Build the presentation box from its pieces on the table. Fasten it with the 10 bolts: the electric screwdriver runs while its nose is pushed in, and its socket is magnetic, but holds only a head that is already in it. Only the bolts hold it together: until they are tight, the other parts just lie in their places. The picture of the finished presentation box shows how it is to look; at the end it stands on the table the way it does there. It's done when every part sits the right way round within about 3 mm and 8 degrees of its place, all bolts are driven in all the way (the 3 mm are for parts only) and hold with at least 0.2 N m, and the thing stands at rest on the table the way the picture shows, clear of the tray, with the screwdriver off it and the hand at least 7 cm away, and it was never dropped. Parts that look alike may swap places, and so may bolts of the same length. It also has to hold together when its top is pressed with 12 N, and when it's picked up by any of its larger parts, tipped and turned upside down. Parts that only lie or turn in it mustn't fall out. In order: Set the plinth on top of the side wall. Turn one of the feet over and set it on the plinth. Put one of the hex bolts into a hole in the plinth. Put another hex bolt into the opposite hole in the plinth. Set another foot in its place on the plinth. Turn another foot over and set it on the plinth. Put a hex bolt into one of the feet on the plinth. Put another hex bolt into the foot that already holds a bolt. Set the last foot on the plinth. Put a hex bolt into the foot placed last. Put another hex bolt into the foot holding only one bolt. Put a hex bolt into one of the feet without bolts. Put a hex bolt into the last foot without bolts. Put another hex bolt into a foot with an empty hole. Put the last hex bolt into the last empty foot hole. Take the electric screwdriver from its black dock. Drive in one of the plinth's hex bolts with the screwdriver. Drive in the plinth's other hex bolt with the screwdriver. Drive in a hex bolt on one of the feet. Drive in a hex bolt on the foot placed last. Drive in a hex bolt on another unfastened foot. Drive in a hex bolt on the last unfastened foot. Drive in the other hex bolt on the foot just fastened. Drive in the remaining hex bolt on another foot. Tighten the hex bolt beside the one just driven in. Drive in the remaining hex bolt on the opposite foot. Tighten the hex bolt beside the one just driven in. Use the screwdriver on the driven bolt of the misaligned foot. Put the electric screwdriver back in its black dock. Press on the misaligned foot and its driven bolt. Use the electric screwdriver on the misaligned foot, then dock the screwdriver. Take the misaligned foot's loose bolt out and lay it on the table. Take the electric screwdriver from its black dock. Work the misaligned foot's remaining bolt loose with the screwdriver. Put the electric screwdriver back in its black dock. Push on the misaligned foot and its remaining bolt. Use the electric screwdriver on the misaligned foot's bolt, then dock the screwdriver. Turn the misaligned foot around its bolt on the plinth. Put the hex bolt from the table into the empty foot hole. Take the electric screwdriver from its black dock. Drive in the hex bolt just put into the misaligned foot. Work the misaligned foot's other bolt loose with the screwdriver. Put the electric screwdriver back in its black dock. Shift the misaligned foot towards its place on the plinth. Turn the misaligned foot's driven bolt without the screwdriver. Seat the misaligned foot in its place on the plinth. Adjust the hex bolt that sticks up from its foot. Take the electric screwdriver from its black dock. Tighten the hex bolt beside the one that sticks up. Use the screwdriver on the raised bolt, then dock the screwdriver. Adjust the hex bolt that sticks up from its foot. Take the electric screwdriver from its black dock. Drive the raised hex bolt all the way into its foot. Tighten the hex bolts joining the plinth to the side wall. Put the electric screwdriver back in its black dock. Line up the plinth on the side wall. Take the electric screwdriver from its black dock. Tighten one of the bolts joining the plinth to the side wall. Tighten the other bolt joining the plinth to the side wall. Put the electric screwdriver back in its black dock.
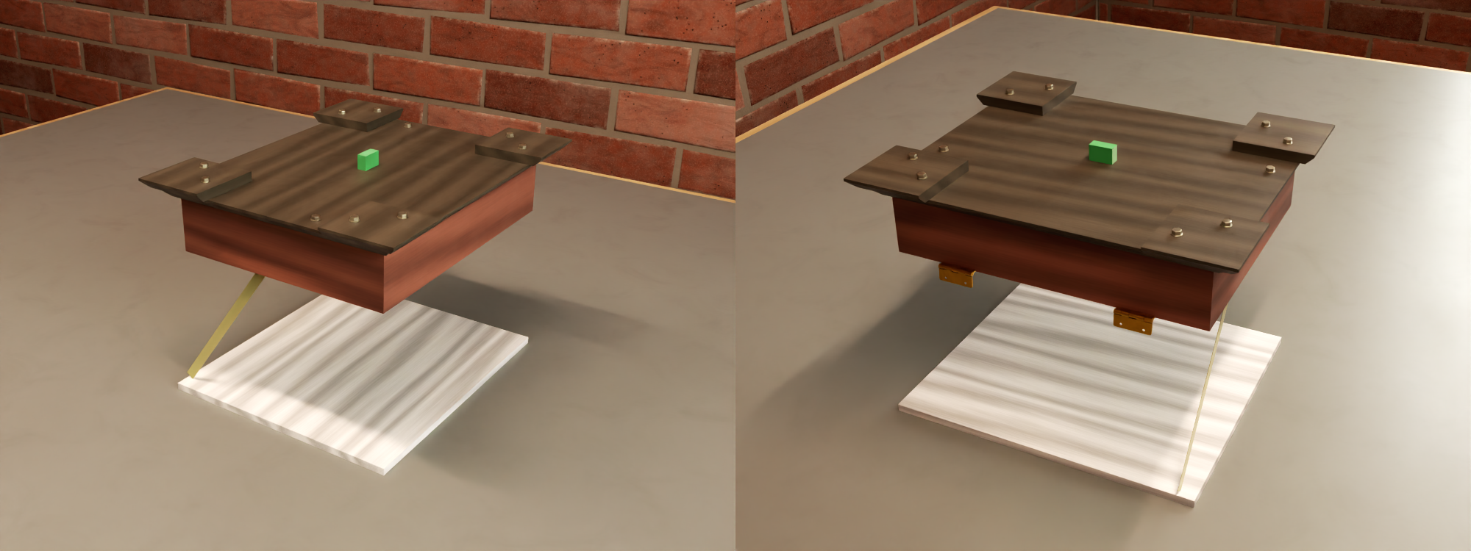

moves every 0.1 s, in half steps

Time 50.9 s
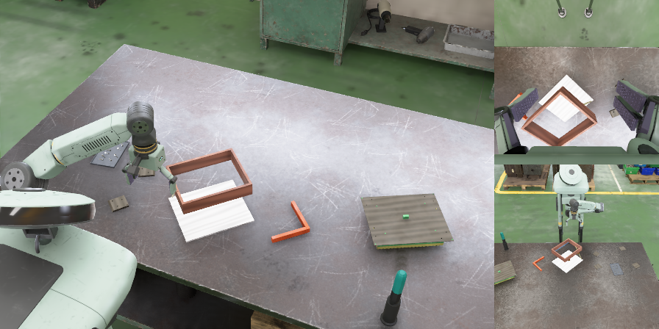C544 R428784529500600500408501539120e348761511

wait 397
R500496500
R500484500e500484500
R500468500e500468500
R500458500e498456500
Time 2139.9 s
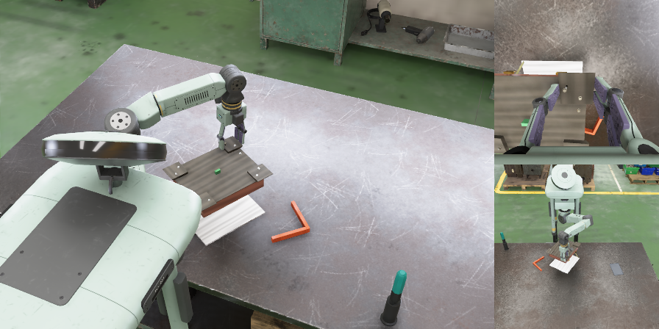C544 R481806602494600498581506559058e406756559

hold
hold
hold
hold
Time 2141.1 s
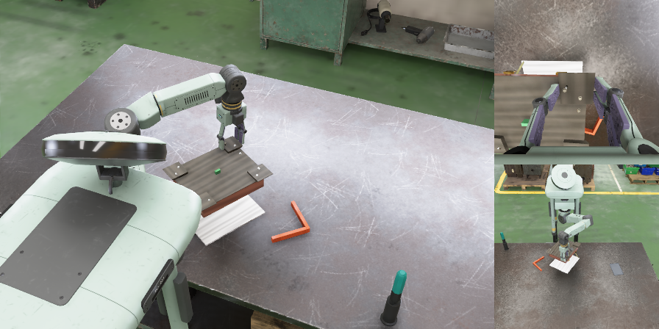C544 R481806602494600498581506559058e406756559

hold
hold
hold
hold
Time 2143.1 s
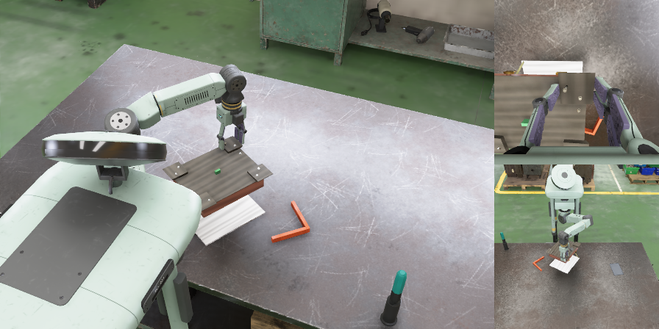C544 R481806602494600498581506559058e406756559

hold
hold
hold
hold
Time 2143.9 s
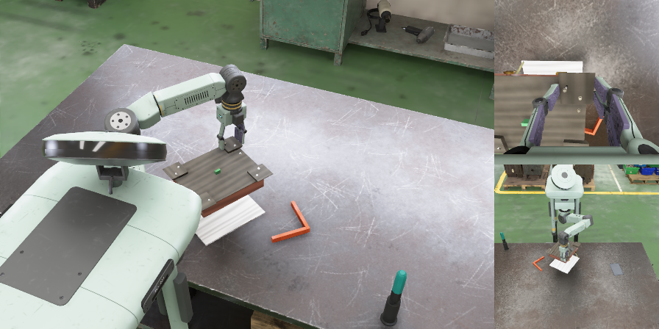C544 R481806602494600498581506559058e406756559

hold
hold
hold
hold
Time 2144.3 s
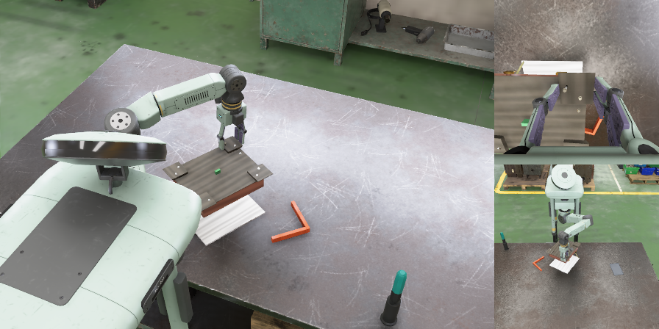C544 R481806602494600498581506559058e406756559

hold
hold
hold
hold
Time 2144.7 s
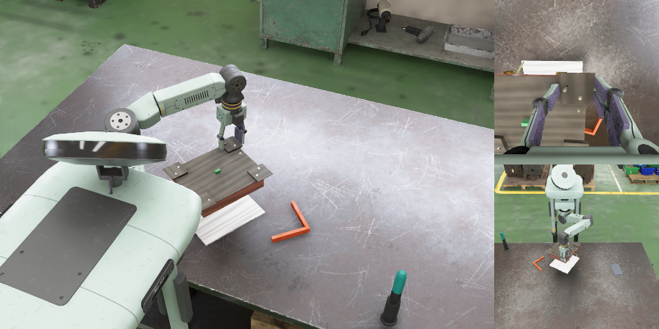C544 R481806602494600498581506559058e406756559

hold
hold
hold
hold
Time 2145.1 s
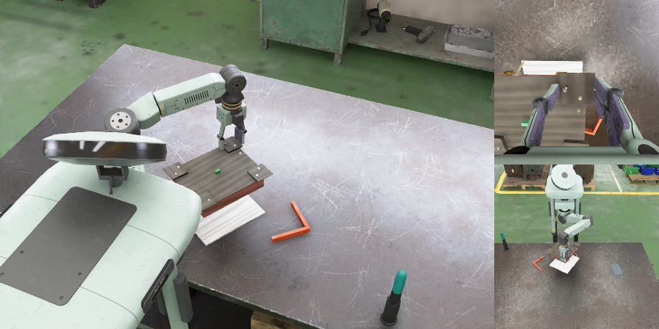C544 R481806602494600498581506559058e406756559

hold
hold
hold
hold
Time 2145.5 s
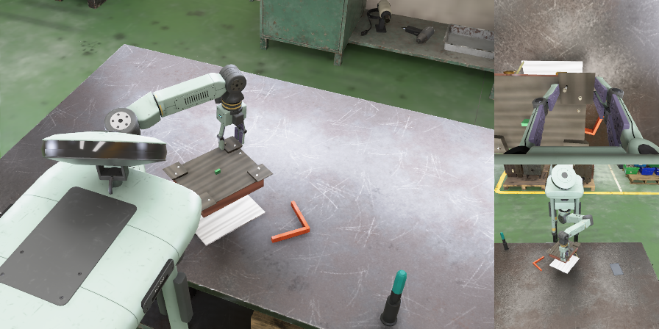C544 R481806602494600498581506559058e406756559

hold
hold
hold
hold
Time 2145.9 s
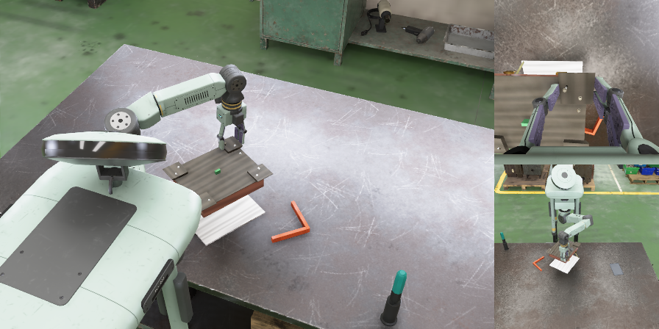C544 R481806602494600498581506559058e406756559

hold
hold
hold
hold
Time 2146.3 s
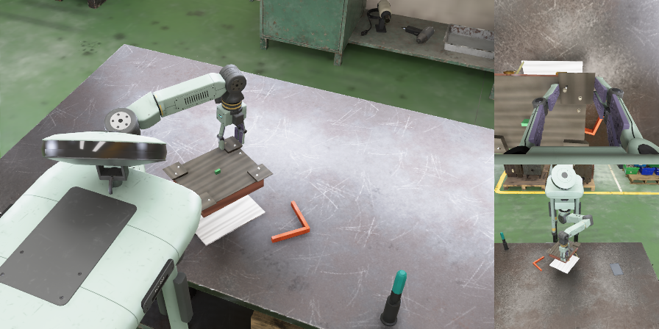C544 R481806602494600498581506559058e406756559

hold
hold
hold
hold
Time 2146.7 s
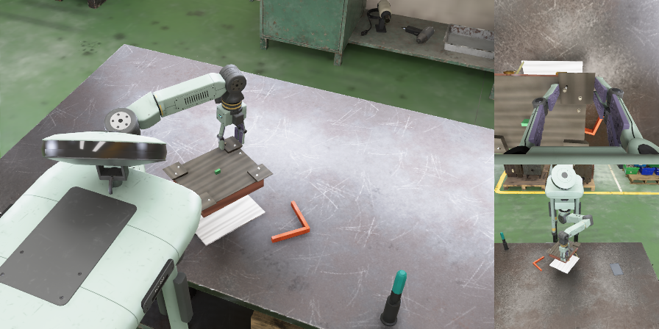C544 R481806602494600498581506559058e406756559

hold
hold
hold
hold
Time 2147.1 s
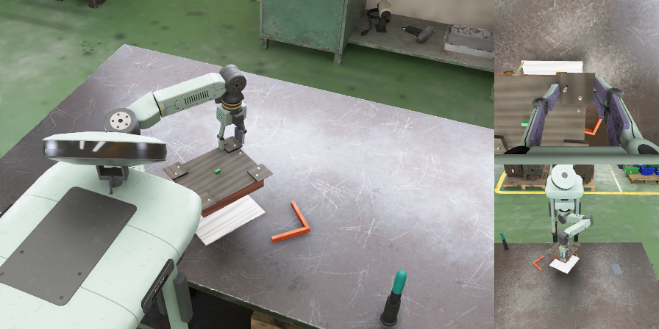C544 R481806602494600498581506559058e406756559

hold
hold
hold
hold
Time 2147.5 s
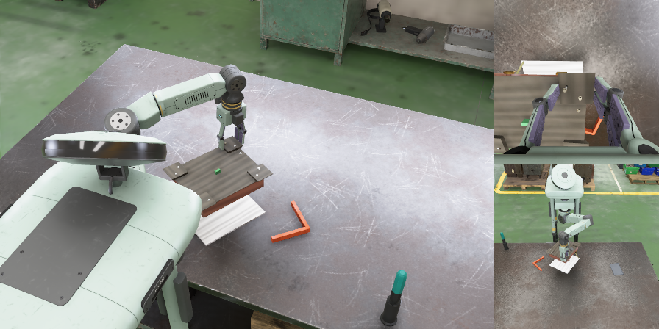C544 R481806602494600498581506559058e406756559

hold
hold
hold
hold
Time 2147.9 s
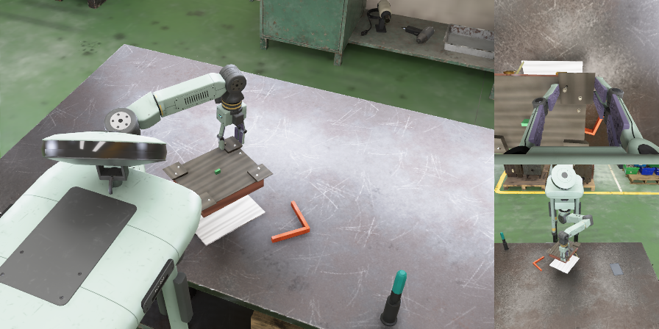C544 R481806602494600498581506559058e406756559

hold
hold
hold
hold
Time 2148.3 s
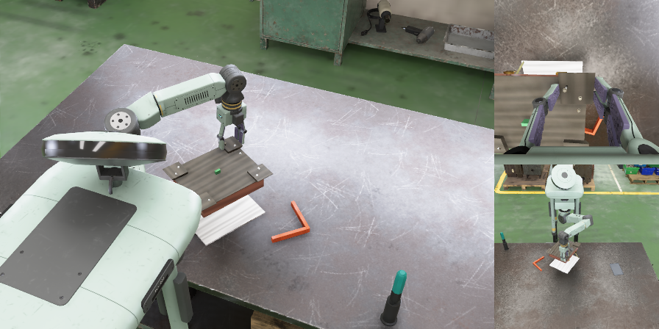C544 R481806602494600498581506559058e406756559

hold
hold
hold
hold
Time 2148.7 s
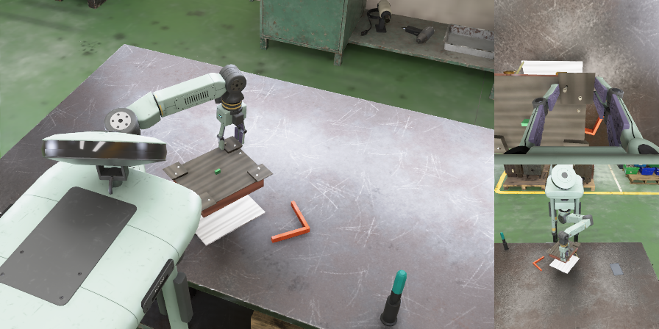C544 R481806602494600498581506559058e406756559

hold
hold
hold
hold
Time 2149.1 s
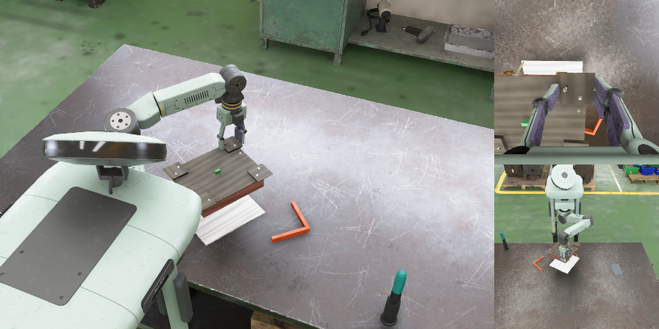C544 R481806602494600498581506559058e406756559

hold
R500500500500500498500
hold
R500500500499500496500
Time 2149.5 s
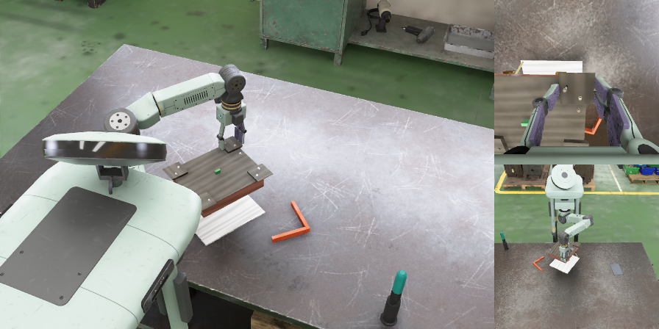C544 R481806602495600498581505559058e405756559

hold
R500500500502500498500e492508501
R500500500502502498500
R500500500501500496500
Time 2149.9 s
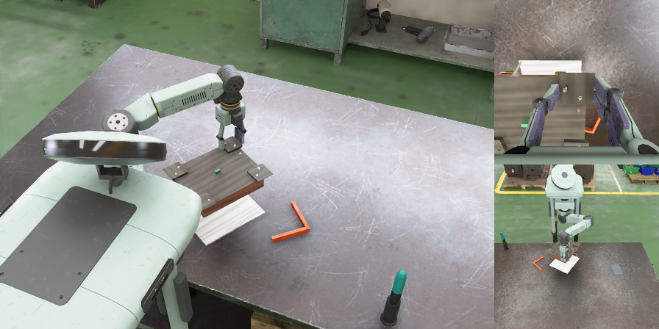C544 R480806602497600499581503558058e404758560

hold
R500500500500500498500
R500500500500502498500
R498500500501500496500
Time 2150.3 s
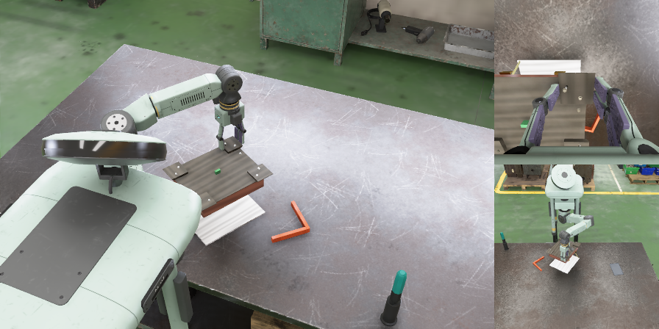C544 R480806602499600499581501558058e403758559

R498502500
hold
R500502500
R500502500
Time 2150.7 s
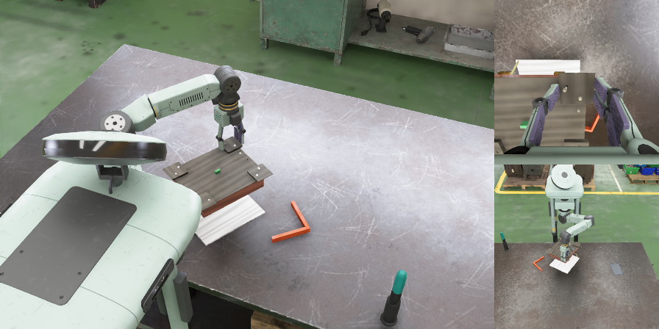C544 R480806602500600499581500558058e402759559

R500502500
hold
hold
hold
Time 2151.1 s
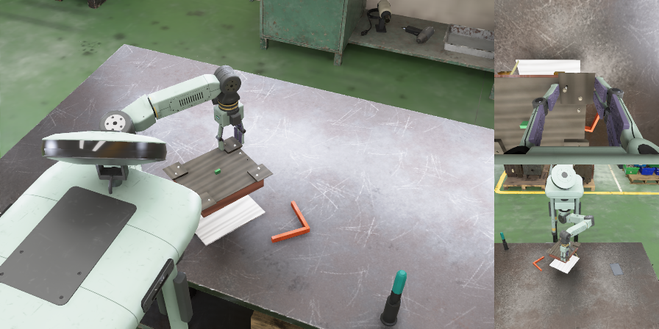C544 R480806602500600499581500558058e402759559

hold
hold
hold
hold
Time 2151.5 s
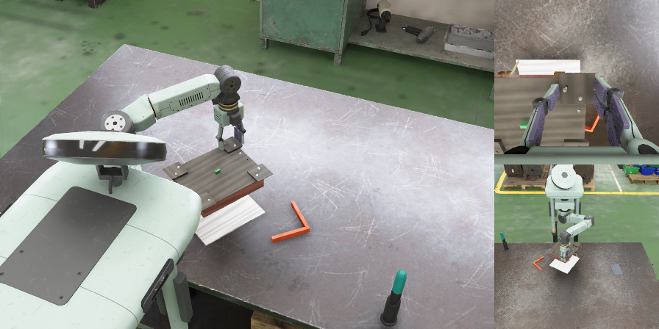C544 R480806602500600499581500558058e402759559

hold
hold
hold
R500502500500500500514
